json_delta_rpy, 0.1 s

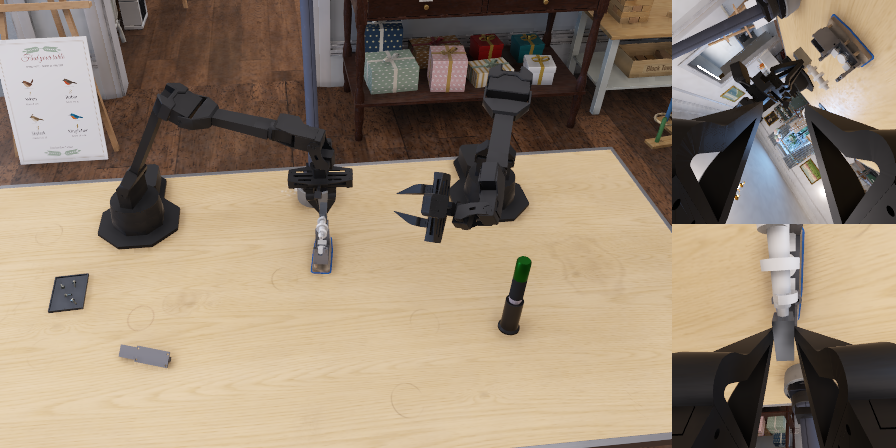R 207 4 128, -8 6 -100, -14 -99 -5, 17. L 322 167 218, -56 -79 -23, 61 -21 -76, 38. Camera 1480 -94 1152, -76 8 -64, 10 99 0

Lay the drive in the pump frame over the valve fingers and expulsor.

{"right": {"position": {"x": -0.3, "y": -0.8, "z": -4.7}, "rotation": {"roll": -0.6, "pitch": 0.1, "yaw": 0.0}, "grip": 0.11}, "left": {"position": {"x": -1.6, "y": 3.6, "z": 0.3}, "rotation": {"roll": 1.9, "pitch": -3.4, "yaw": -0.3}}}
